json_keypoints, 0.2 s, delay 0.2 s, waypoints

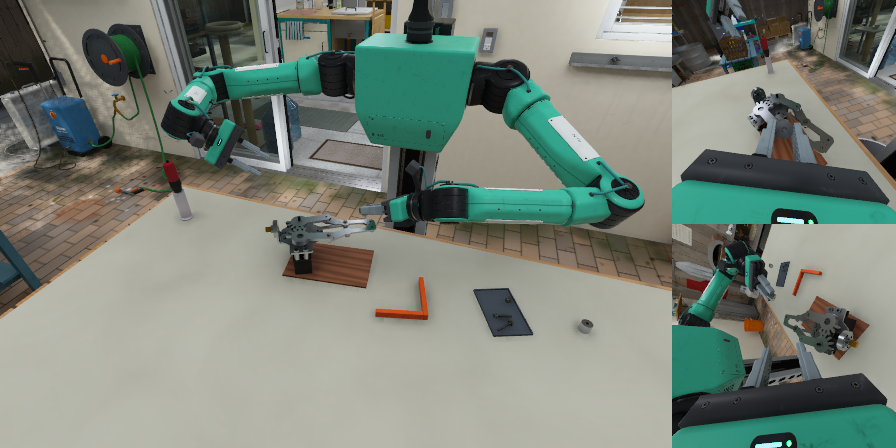R 502 -287 1090, -25 80 -55, 60 -32 -74, 37. L 470 -8 994, -18 -90 -39, -90 31 -30, 24. Base. Camera 1177 195 1510, -73 -31 -61, -37 93 -3
{"right": {"points": [532.5, -383.2, 1155.2, 485.4, -278.4, 1110.4, 519.5, -296.3, 1068.7]}, "left": {"points": [492.0, 99.9, 1040.7, 450.2, -1.4, 987.2, 489.6, -15.1, 1000.2]}, "base": [0.0, 0.0, 0.000]}

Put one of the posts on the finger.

{"right": {"points": [512.8, -457.0, 1171.9, 467.4, -360.0, 1110.8, 503.2, -383.4, 1073.5]}, "left": {"points": [460.9, 73.8, 1042.2, 425.6, -6.6, 958.7, 456.7, -18.8, 964.2]}, "base": [0.0, 0.5, 0.000]}
